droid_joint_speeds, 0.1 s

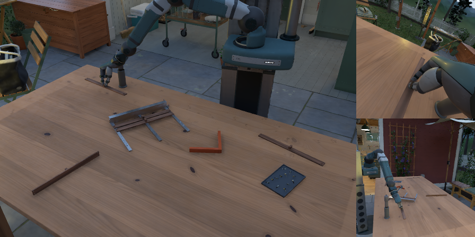R joints 83 68 75 -5 31, 171 -702 76, 33 -11 -94, -31 -95 0, 0, tips 15 38 124, 16 56 126, 7 45 63. Torso joints 711. Base. Camera 1523 140 880, -79 -26 -55, -30 95 -1

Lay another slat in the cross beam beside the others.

[0.00, -0.02, 0.01, 0.01, 0.00, 1.00, 0.000, 0.000, 0.000, 0.000, 0.000, 0.000, 0.000, 0.000, 0.000, 0.000, 0.000, 0.000, 0.00]
